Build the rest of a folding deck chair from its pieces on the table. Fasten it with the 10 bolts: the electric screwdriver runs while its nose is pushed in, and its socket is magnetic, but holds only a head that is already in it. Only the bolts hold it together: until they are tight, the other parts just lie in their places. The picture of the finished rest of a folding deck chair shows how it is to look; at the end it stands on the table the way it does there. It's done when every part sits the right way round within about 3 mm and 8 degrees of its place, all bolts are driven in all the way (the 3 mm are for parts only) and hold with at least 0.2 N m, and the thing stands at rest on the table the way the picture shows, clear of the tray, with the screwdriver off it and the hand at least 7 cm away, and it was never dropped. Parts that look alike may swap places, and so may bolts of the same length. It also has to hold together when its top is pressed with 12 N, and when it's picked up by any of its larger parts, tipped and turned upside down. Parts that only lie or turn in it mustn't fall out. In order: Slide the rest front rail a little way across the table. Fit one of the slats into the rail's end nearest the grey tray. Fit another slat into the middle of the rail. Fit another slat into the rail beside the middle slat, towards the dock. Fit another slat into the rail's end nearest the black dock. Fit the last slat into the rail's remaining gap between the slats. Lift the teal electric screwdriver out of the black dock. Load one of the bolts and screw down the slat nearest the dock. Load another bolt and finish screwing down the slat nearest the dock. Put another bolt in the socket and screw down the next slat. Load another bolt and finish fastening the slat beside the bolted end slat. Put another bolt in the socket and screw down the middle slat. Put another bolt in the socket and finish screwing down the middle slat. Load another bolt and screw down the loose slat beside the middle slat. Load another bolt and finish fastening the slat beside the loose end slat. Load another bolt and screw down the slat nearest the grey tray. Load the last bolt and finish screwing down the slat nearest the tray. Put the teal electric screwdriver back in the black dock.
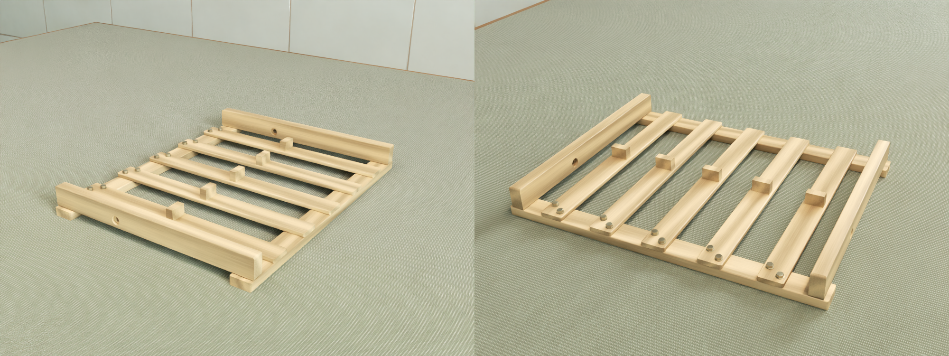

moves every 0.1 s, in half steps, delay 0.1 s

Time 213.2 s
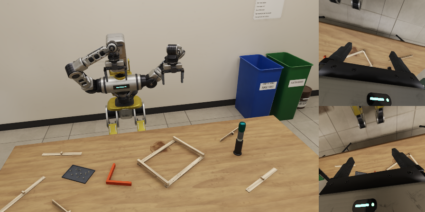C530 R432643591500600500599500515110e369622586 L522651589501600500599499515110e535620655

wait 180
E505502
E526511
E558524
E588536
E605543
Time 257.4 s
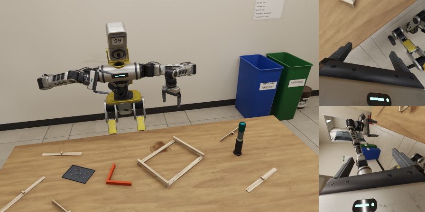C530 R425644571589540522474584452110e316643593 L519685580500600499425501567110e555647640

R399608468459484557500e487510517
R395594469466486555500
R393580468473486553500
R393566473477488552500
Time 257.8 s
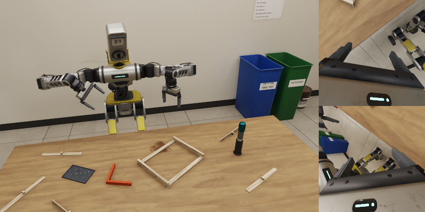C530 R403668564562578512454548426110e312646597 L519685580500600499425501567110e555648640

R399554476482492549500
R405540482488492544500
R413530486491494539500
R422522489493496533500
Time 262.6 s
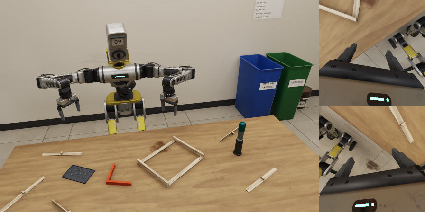C530 R360685557500600500447500415110e308647604 L513693564500600500427500568085e550650625

L472544413498506501489e457506430
Re501506498 L472544413
L475544412498504499490
L472546413500506500500
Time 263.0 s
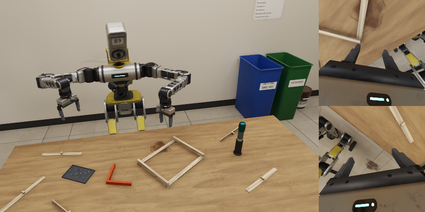C530 R360685557500600500447500415110e308647604 L507703545499600500429500570064e541652609

L472540413498506499491
L474540420498504499500
L479540428
L485542450498502499500
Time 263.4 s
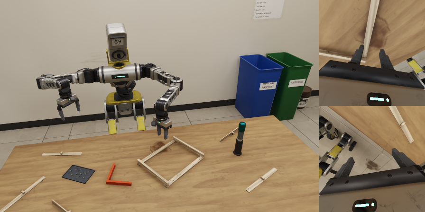C530 R360685557500600500447500415110e308648603 L502712527500600500431499573045e526656595

L493542473
L499538489
L499532498498500499503
L500518500
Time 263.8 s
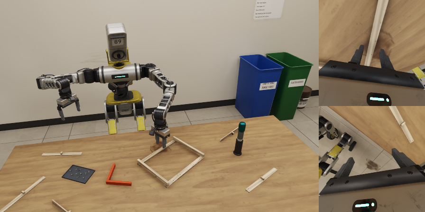C530 R360685557500600500447500415110e308648603 L499720520500600500432500573045e516660590

hold
L502500501500500500495
hold
hold
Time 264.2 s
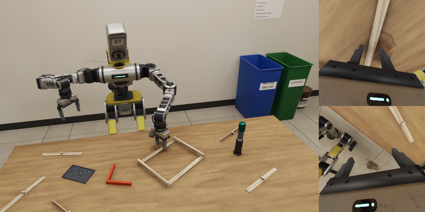C530 R360685557500600500447500415110e308648603 L499724520500600499432500573044e517662590

hold
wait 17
L500504500
L500512500
L499522502
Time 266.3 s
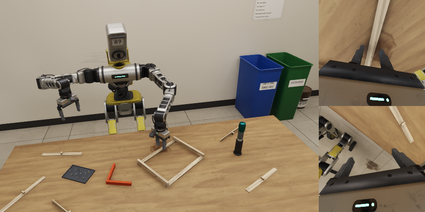C530 R360685557500600500447500415110e308648603 L499724520500600499432500573043e517662590

L501524502
L501520502
L501514502
hold
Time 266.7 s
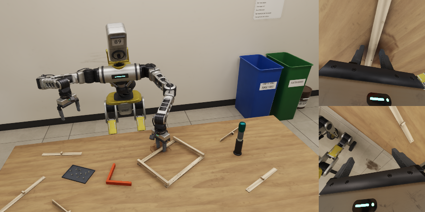C530 R360685557500600500447500415110e308648603 L500729521500600500432500573043e516664590

L500502500
L500500500500500500484
hold
hold
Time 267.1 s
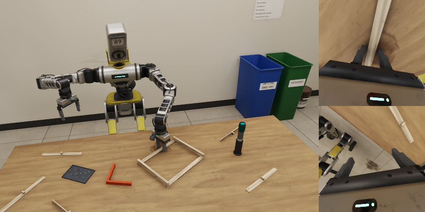C530 R360685557500600500447500415110e308648603 L500729521500600500432500573028e516664591

hold
L500500500500500500495
hold
L500500500500500500491
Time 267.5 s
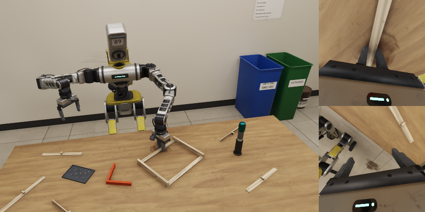C530 R360685557500600500447500415110e308648603 L500729521500600500432500573023e516664590

hold
hold
L499500504
L497502512
L497502518
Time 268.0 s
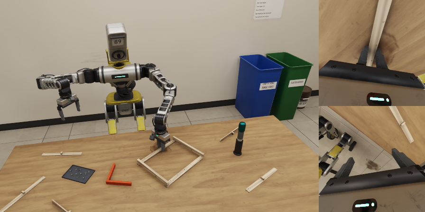C530 R360685557500600500447500415110e308648603 L499729521500600499432500573022e517664591

L499502520
L498502522
L497502526
L496500530
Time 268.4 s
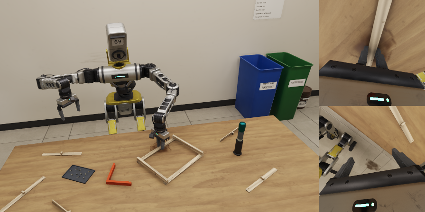C530 R360685557500600500447500415110e308648603 L499729525500600499432501573022e521664593

L495500532
L495500532
L496500530
L496500528e519492514
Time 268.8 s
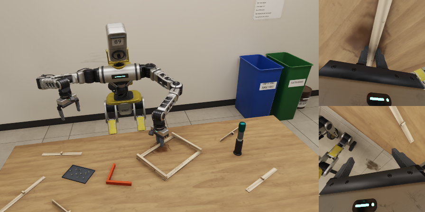C530 R360685557500600500447501415110e308648603 L498729533500600499432501573022e527664597

L496500528
L496500524
L497500520
L497500518
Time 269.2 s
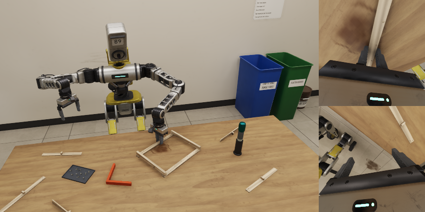C530 R360685557500600500447500415110e308647603 L497729538500600499432501573022e531663601

L498500514
L498500508
hold
hold
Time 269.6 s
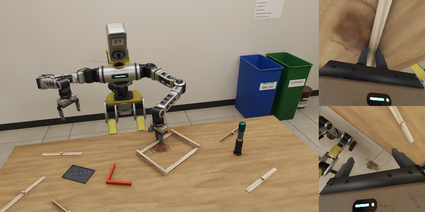C530 R360685557500600500447500415110e308647604 L497729540500600499432501573022e533663602

L500500500
hold
L500500500502500501521
hold
L500500500500500500500
hold
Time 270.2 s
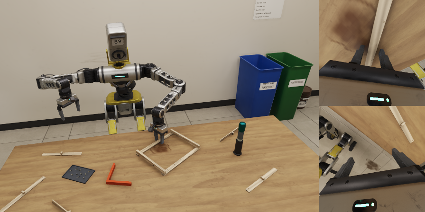C530 R360685557500600500447500415110e308647604 L497729540500600500432500573043e533663602

L500496500
L500484500
L500470500
L500460500
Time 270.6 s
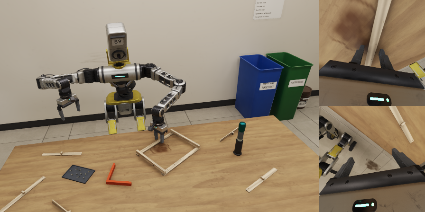C530 R360685557500600500447500415110e308647604 L497727540500600499432500573043e533662602

L500458500
L501464498
L500476500
hold
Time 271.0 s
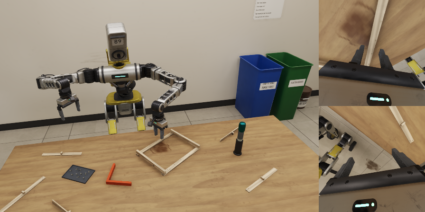C530 R360685557500600500447500415110e308647604 L497719540500600499432500573043e534659602

L500498500
hold
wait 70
E492502
E469505
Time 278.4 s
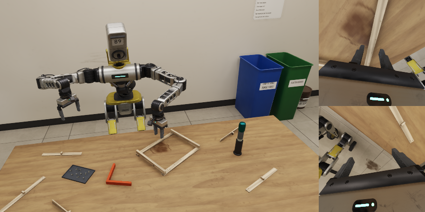C530 R360685557500600500447500415110e308647604 L497718540500600500432500573043e534658602

E436509
E404514
E380517
E371518
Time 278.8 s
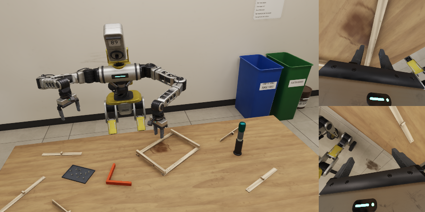C530 R360685557500600500447500415110e308647604 L497718540500600500432500573043e534658602

E379517
E402514
E437509
hold
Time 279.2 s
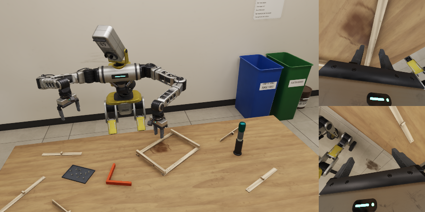C530 R360685557500600500447500415110e308647604 L497718540500600500432500573043e534658602

hold
hold
hold
hold
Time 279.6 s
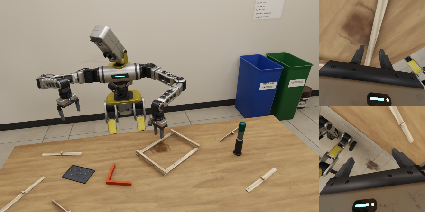C530 R360685557500600500447500415110e308647604 L497718540500600500432500573043e534658602

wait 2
B500500497
R493500504 L492500496500502500500 B500500488
R482500512500504500500 L478500488500504500500 B500500475
R469500521500510500500 L460500481500508500500 B500500461
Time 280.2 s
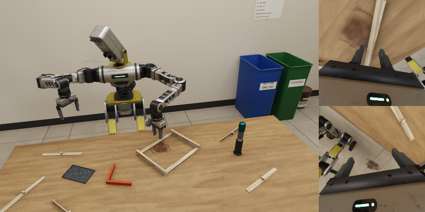C530 R359685558500600500446500416110e307648606 L495718539500600500434500575043e533658600

R461500528500512500500 L451500476500512500500 B500500449
R463500531500510500500 L450500478500512500500 B500500439
R470500530500508500500 L456498485499510498500 B500500432
R478500526500508500500 L464498490499508499500 B500500428
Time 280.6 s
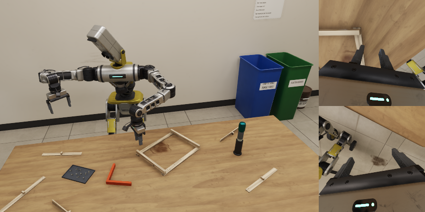C530 R335685579500600500426500432110e297649633 L461718526500600500455500589043e514659580

R485500519500506500500 L473500493 B500500427
R492500509 L484500497500502500500 B500500428
R499500502 L497500500 B500500432
R505500493 L511500502499498502500 B500500440
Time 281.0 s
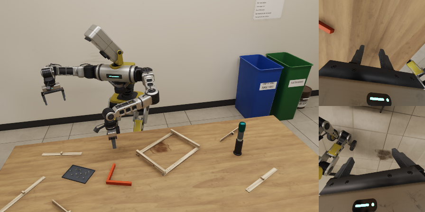C530 R318685602500600500413500451110e295650667 L429718521500600500476500597043e489659562

R510500483502496501500 L523500500499496502500 B500500450
R514500471502492501500 L534500496500494500500 B500500461
R514500464500490500500 L543502495500492500500 B500500474
R517500459500490500500 L551502495500488500500 B500500488
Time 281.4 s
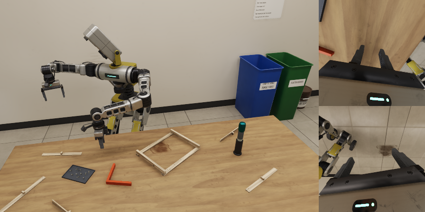C530 R312685616500600500407500463110e297649684 L411718522500600499489501599043e477659553

R520500456500490500500 L556500497500488500500 B506500497
R518500460500490500500 L547500497502490501500 B518500501
R510502472 L530502496502494501500 B533500501
R502502486500498500500 L512502497 B546500500
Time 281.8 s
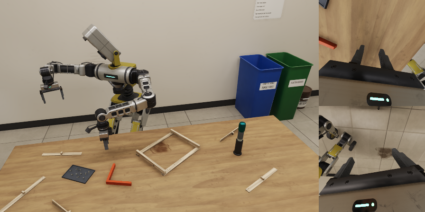C530 R313685605500600500410500457110e295648674 L419718517499600499482500598043e483659550

L503500499 B555500499
B558500499
R501500498 L503502499 B557500500
L502500501 B552500500
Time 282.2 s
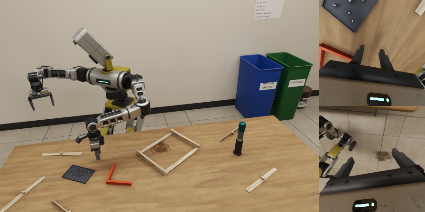C530 R304685582500600500410500457110e285648652 L410718495500600500482500598043e476659530

R500500500 B543500500
B530500500
B515500500
R504498502500498500500 L504498502498498499500 B504500504
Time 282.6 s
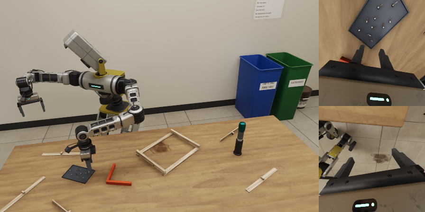C530 R297685566500600500410500457110e278648634 L403719479500600500482500598043e468659512

R505498494500496500500 L513498501498496499500 B502500514
R512500479500494500500 L529500500500494500500 B505500528
R520502463500492500500 L545502499502492501500 B510500541
R523500458500490500500 L553502502502490501500 B513501553
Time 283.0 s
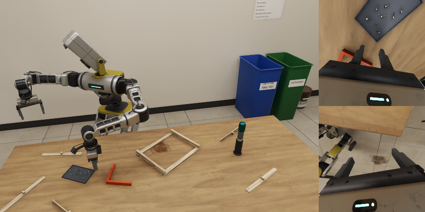C530 R301685555500600500414501448110e276648624 L415718478500600500473500596043e474659514

R524498461500488500500 L550500504500488500500 B515501562
R524500468499490502500 L544500508500490500500 B517501569
R521500476499492502500 L535500509500492500500 B518501572
R515500484 L524500508 B518501573
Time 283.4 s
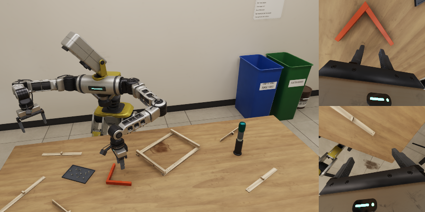C530 R320685523500600500431500427110e278647585 L450718479500600500448500585043e499658527

R509500492500498500500 L512500505500498500500 B517501572
R500500500 L501500501 B516501567
R493500507499502499500 L490500495500502500500 B514501560
R483500511499504498500 L480500488500504500500 B512501550
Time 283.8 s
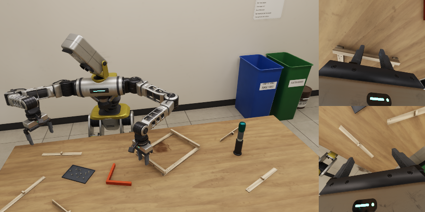C530 R341685498500600500450500414110e288647548 L478718485500600499430500572043e516658544

R475500517500506500500 L472498484500508500500 B509500539
R467500519500510500500 L465500476502510499500 B506500526
R460500523500512500500 L456500472500510500500 B502500512
R459500525500510500500 L454500470500510500500e469494463
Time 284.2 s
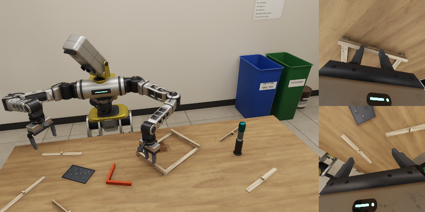C530 R347685492500600500453500411110e292647534 L484718485500600500427500568043e519659549

R464500521500510500500e476498537 L460498476499510498500
R475498514 L475498483
R490498507 L490500492500502500500
L496504498
